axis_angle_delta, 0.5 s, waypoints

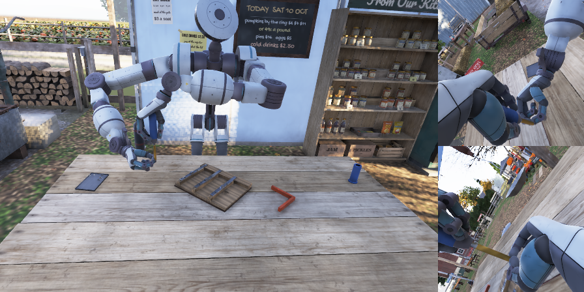R 602 -288 163, 17 98 -3, 97 -17 -19, 0, tips 22 51 133, 28 66 136, 9 55 83. L 601 -298 291, 10 13 -99, -22 97 10, 22, tips 21 -30 153, 33 -73 154, 9 -72 154. Base. Camera 1658 -118 750, -90 10 -43, 9 100 5

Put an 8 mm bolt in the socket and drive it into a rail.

right position: 0.0 0.1 0.2; rotation: -0.94 -0.31 0.16 0.2; thumb: 0.4 0.3 -0.2; index: 0.1 -0.3 -0.2; middle: 0.0 0.0 0.0
left position: 0.2 0.2 0.4; rotation: -0.99 -0.15 -0.06 0.4; gripper: 0.7; thumb: 0.2 -2.6 -0.7; index: -0.2 1.3 -0.6; middle: -0.1 1.3 -0.6
base: 0.0 0.0 0.0
